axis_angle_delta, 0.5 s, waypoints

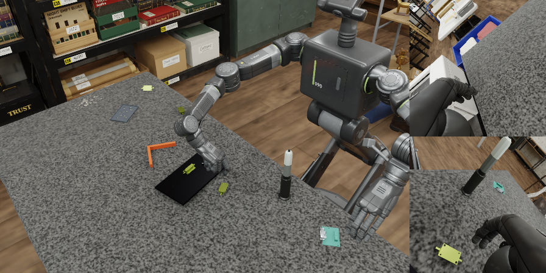R 558 -103 117, 0 -1 -100, -48 88 -1, 45, tips 15 17 124, 24 77 125, 6 76 125, -10 40 66, -21 39 60. L 509 480 315, -1 0 -100, -100 0 1, 96, tips 15 12 123, 21 -106 124, 4 -106 125, -13 -107 122, -28 -104 102. Base. Camera 1225 799 1155, -45 -65 -61, -80 60 -5

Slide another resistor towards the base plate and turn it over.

right position: -1.4 -0.2 -5.5; rotation: 0.82 0.57 -0.06 0.5; gripper: 4.5; thumb: 0.0 0.0 0.0; index: 0.0 0.0 0.0; middle: 0.0 0.0 0.0; ring: 0.0 0.0 0.0; little: 0.0 0.0 0.0
left position: 0.0 0.0 0.0; thumb: 0.0 0.0 0.0
base: 0.0 -0.1 0.0
